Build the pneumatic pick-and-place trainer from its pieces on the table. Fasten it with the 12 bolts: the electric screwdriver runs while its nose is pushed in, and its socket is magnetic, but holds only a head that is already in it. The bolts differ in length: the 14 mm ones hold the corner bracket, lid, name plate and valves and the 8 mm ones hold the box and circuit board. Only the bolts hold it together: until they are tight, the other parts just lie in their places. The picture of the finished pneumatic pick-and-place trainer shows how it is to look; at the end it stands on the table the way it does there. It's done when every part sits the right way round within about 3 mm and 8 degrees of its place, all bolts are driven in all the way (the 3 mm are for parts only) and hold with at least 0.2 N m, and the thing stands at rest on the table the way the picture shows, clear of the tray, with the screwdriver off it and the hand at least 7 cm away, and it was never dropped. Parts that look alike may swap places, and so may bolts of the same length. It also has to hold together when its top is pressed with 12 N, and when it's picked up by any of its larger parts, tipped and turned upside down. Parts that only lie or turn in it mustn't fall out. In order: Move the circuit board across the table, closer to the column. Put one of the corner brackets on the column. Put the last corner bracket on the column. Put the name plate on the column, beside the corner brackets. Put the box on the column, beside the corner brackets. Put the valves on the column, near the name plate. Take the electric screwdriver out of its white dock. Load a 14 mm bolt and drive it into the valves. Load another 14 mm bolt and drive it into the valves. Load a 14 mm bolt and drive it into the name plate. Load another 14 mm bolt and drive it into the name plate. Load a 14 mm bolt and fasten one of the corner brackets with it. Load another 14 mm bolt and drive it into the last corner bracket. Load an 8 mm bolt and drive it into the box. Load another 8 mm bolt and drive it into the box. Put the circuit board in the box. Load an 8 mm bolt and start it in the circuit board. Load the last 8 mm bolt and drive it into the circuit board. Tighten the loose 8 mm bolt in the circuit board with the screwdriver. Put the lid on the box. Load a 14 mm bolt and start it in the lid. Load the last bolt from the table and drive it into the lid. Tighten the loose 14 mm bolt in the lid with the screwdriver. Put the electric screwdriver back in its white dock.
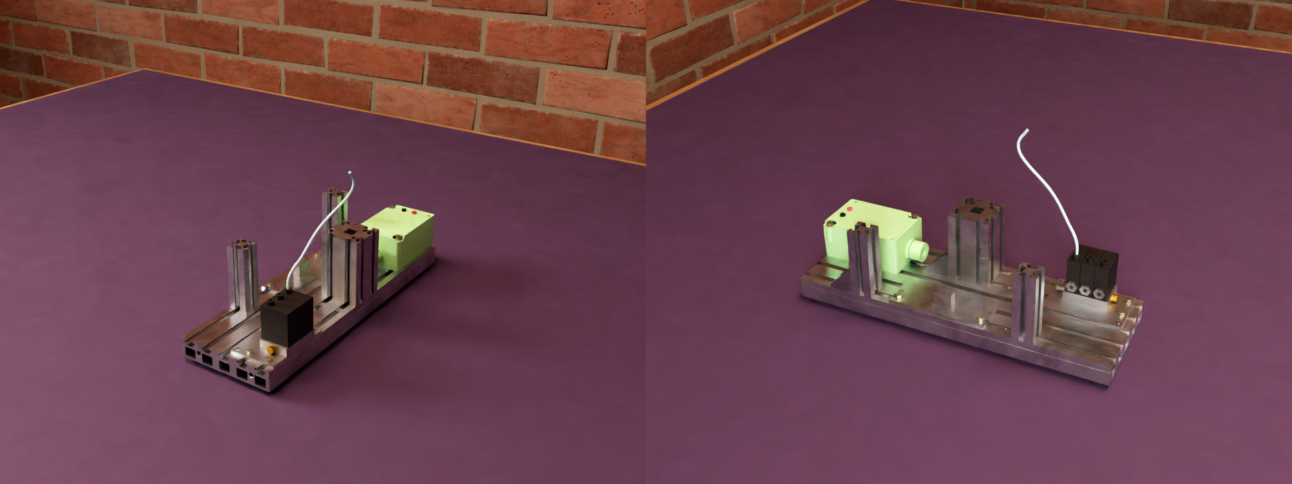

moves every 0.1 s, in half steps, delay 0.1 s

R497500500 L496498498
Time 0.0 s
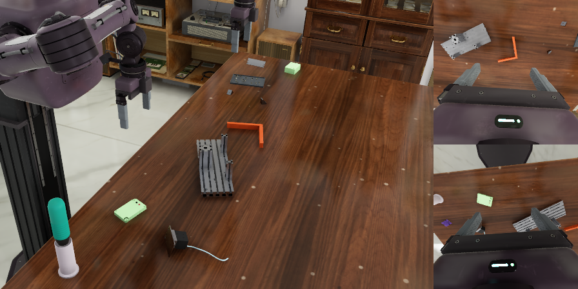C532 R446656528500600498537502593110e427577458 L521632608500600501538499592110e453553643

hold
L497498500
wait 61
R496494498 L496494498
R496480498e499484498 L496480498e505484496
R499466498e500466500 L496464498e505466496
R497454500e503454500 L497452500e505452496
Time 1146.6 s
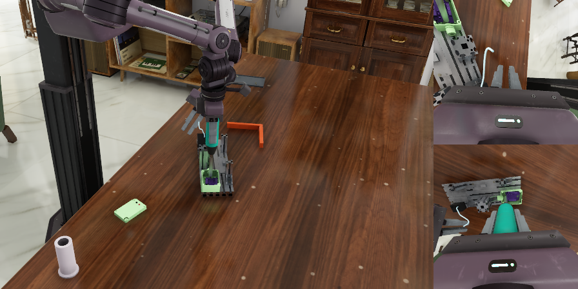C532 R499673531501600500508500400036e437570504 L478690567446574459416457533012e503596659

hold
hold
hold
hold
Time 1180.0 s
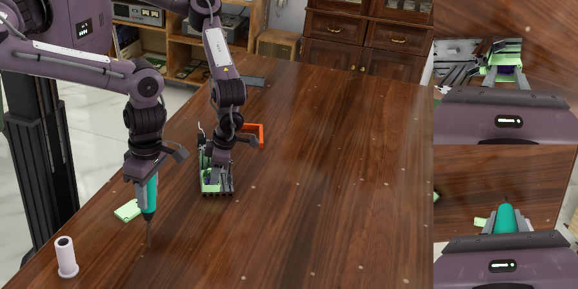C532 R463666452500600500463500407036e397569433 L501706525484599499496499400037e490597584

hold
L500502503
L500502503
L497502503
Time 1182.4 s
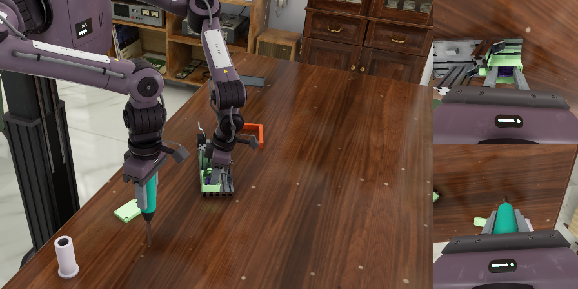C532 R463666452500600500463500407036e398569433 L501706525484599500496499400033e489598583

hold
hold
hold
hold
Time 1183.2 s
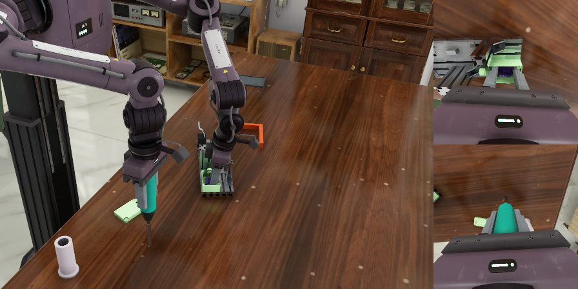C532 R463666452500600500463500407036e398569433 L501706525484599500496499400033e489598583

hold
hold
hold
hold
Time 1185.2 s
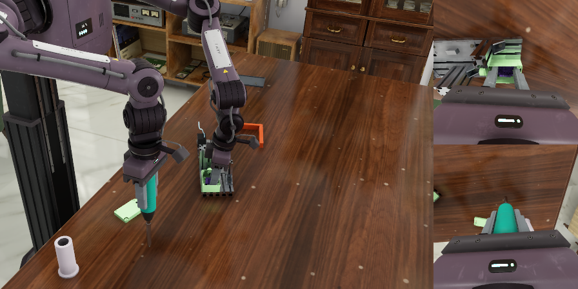C532 R463666452500600500463500407036e398569433 L501706525484599500496499400033e489598583

hold
hold
hold
hold
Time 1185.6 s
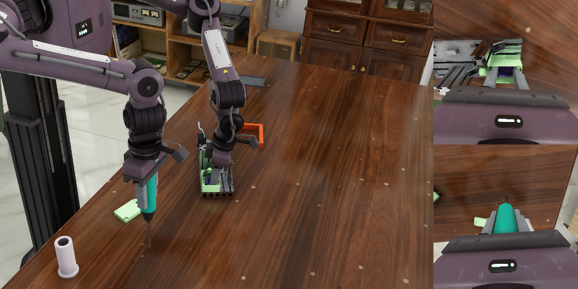C532 R463666452500600500463500407036e398569433 L501706525484599500496499400033e489598583

hold
hold
hold
hold
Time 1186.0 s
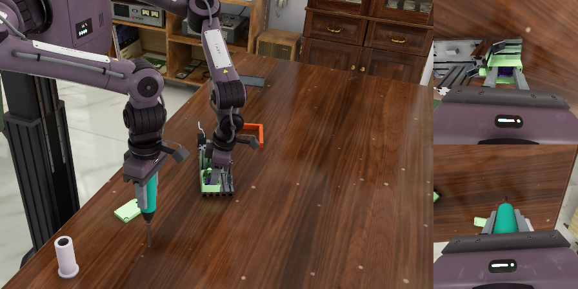C532 R463666452500600500463500407036e398569433 L501706525484599500496499400033e489598583

hold
L497500503
L497498503
L498494501
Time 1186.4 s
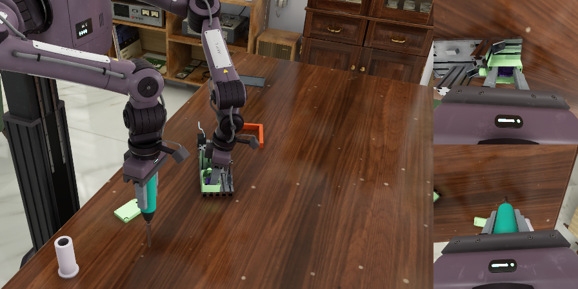C532 R463666452500600500463500407036e398569433 L501706525484599500496499400033e489598583

L498492501
hold
hold
L500496503498500501500
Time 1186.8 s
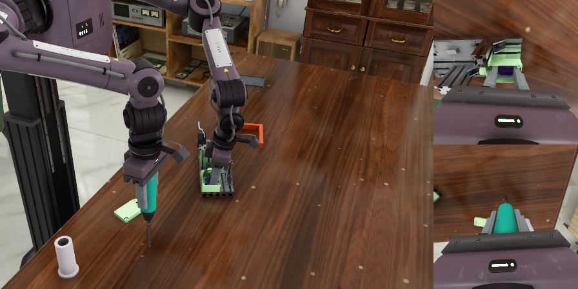C532 R463666452500600500463500407036e397569433 L501706525484599500496499400033e490597584

L500496503498500507500
L500496503498500510500
hold
hold
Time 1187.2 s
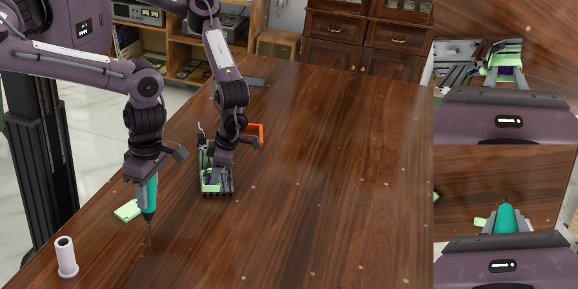C532 R463666452500600500463500407036e397569433 L501706525479598499496498400033e489598583

L498496504500496500500
L498496504500494500500
L498498504499494498500
L497498503499494498500
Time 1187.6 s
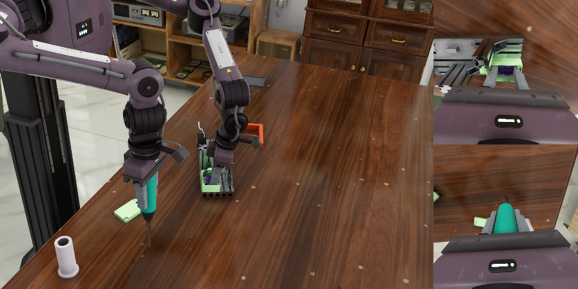C532 R463666452500600500463500407036e397569433 L501705525479598499499498400033e489598583

L497498503500494500500
L497498503498494501500
L497496503498494501500
L498496504500494500500
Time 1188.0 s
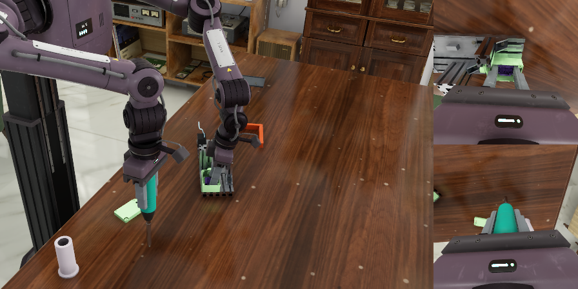C532 R463666452500600500463500407036e398569433 L501705525478598498503498400033e490598585

hold
L500498503500500497500
L500502503501500492500
L500504503501500489500
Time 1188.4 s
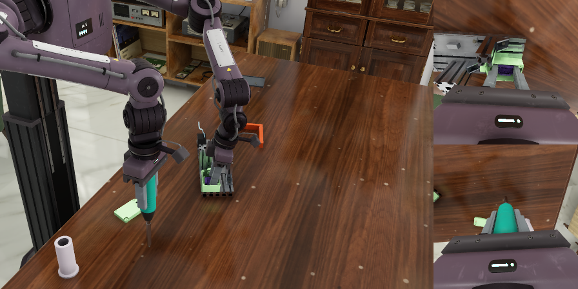C532 R463666452500600500463500407036e397569433 L500705525480598498504499400033e490598585

hold
L498502501
L497504503
L498504504
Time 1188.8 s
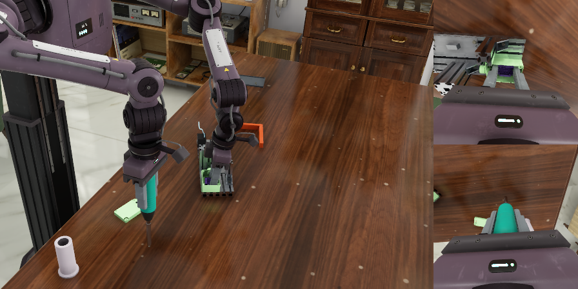C532 R463666452500600500463500407036e398569433 L501706525484599499504499400033e490598585

hold
hold
hold
hold
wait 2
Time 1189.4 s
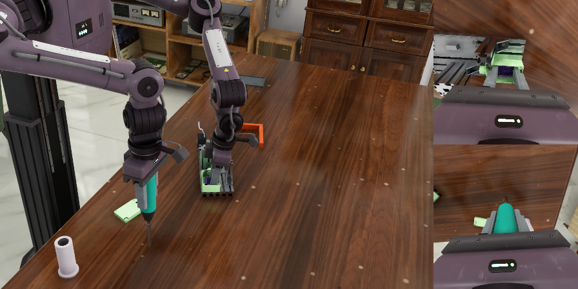C532 R463666452500600500463500407036e398569433 L501706525484599499504499400033e490598585

hold
hold
hold
hold
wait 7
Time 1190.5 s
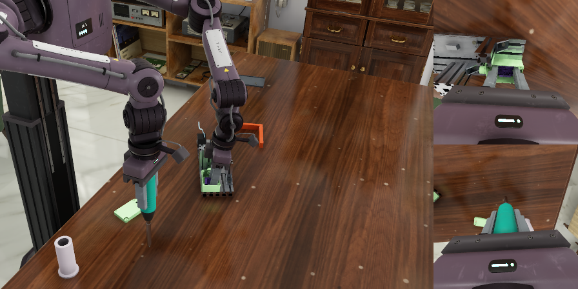C532 R463666452500600500463500407036e398569433 L501706525484599499504499400033e490598585

hold
hold
hold
hold
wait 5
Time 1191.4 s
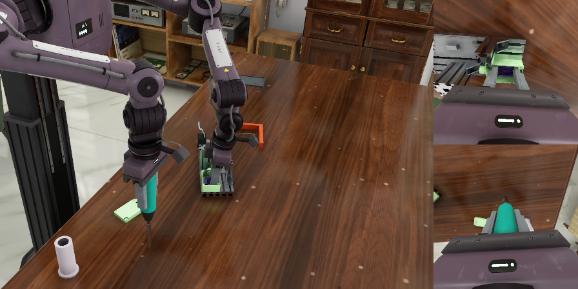C532 R463666452500600500463500407036e398569433 L501706525484599499504499400033e490598585

hold
hold
hold
hold
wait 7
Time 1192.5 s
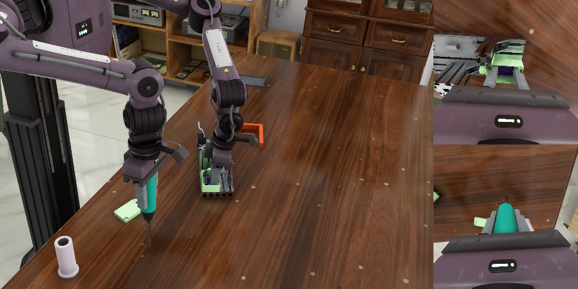C532 R463666452500600500463500407036e398569433 L501706525484599499504499400033e490598585

hold
hold
hold
hold
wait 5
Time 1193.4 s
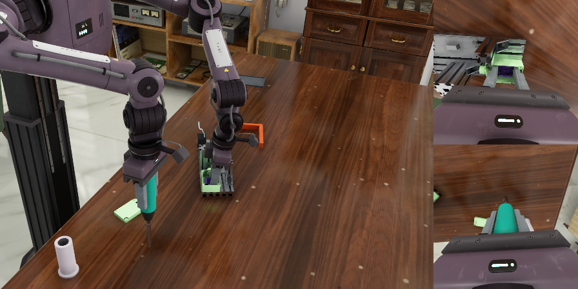C532 R463666452500600500463500407036e398569433 L501706525484599499504499400033e490598585

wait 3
L497498503
L495496504
L497496503500498500500
L497498503500496500500
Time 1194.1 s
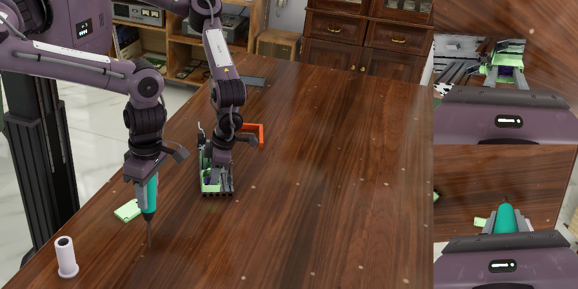C532 R463666452500600500463500407036e398569433 L501706525484599498505499400033e490598586

hold
L497498503500498500500
hold
hold
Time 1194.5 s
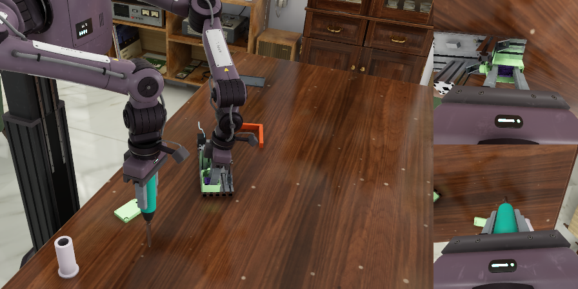C532 R463666452500600500463500407036e397569433 L500706525484599499507500400033e490598586

hold
L497500503
hold
L497502503
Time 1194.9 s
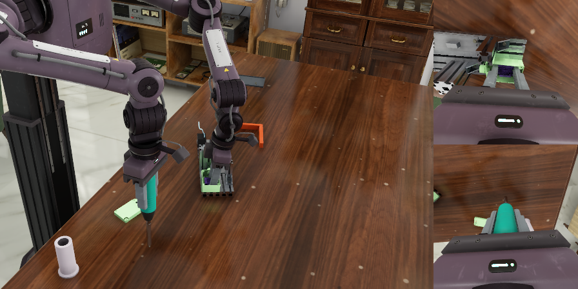C532 R463666452500600500463500407036e397569433 L500706525484599499507500400033e490599586

hold
hold
hold
hold
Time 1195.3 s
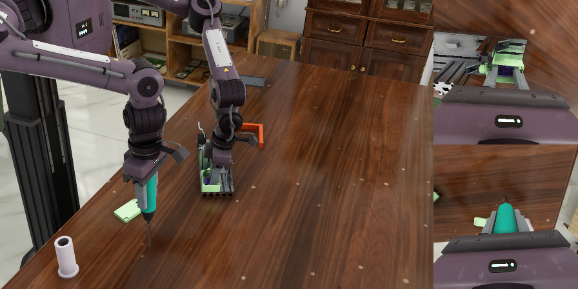C532 R463666452500600500463500407036e398569433 L500706525484599498507499400033e490599586

hold
hold
hold
hold
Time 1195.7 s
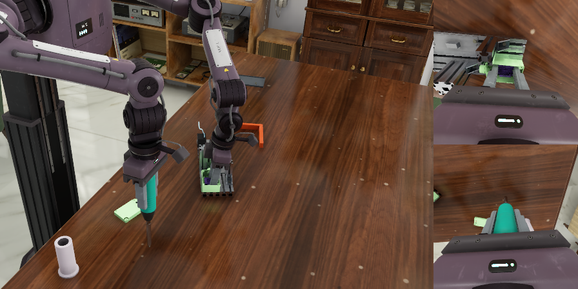C532 R463666452500600500463500407036e398569433 L500706525484599498507499400033e490599586

hold
hold
hold
hold
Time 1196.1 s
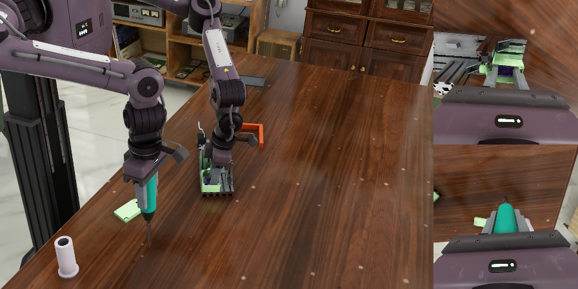C532 R463666452500600500463500407036e398569433 L500706525484599498507499400033e490599586

hold
hold
hold
hold
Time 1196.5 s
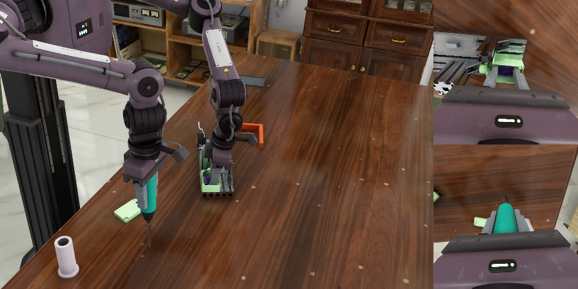C532 R463666452500600500463500407036e398569433 L500706525484599498507499400033e490599586

hold
hold
hold
hold
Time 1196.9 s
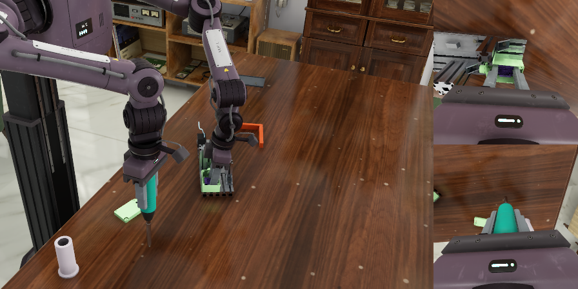C532 R463666452500600500463500407036e398569433 L500706525484599498507499400033e490599586

hold
hold
hold
hold
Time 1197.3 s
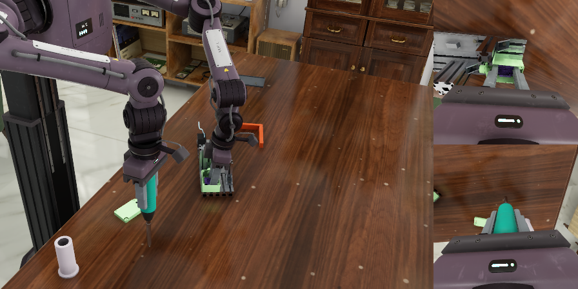C532 R463666452500600500463500407036e398569433 L500706525484599498507499400033e490599586

hold
hold
hold
hold
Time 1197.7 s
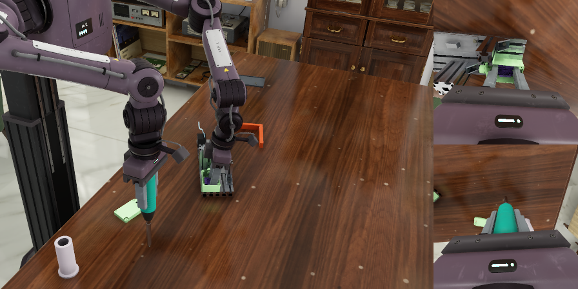C532 R463666452500600500463500407036e398569433 L500706525484599498507499400033e490599586

hold
hold
hold
hold
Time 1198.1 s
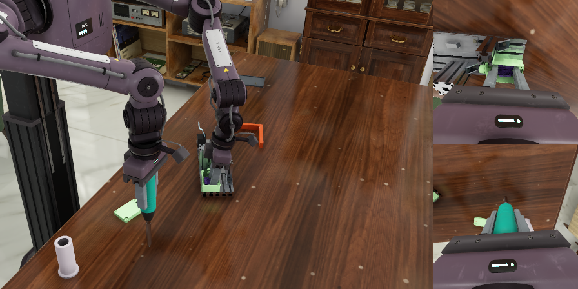C532 R463666452500600500463500407036e398569433 L500706525484599498507499400033e490599586

hold
hold
hold
hold
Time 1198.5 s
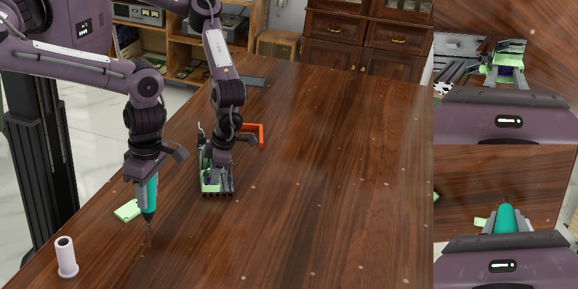C532 R463666452500600500463500407036e398569433 L500706525484599498507499400033e490599586

hold
hold
hold
hold
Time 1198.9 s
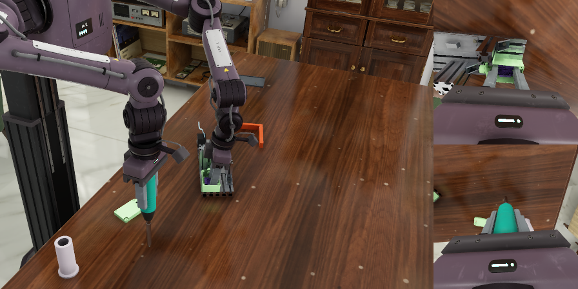C532 R463666452500600500463500407036e398569433 L500706525484599498507499400033e490599586

hold
hold
hold
hold
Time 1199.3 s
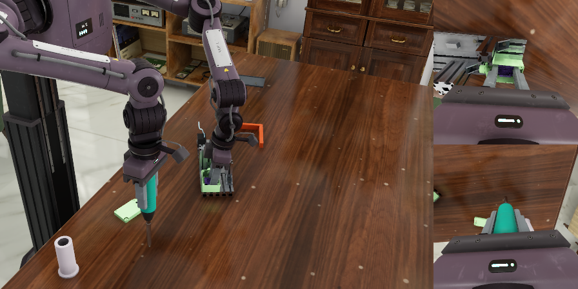C532 R463666452500600500463500407036e398569433 L500706525484599498507499400033e490599586

hold
hold
hold
hold
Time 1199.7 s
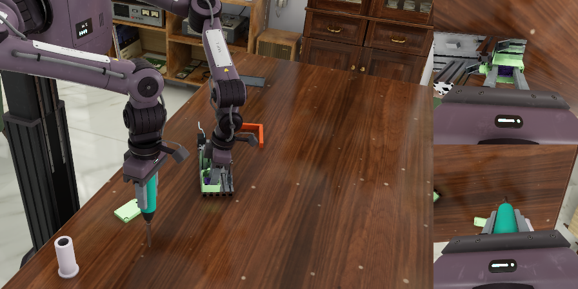C532 R463666452500600500463500407036e398569433 L500706525484599498507499400033e490599586

hold
hold
hold
hold
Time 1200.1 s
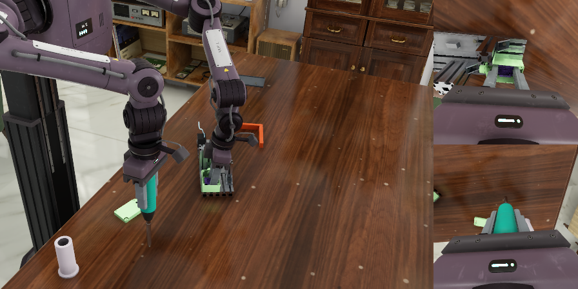C532 R463666452500600500463500407036e398569433 L500706525484599498507499400033e490599586

hold
hold
hold
hold
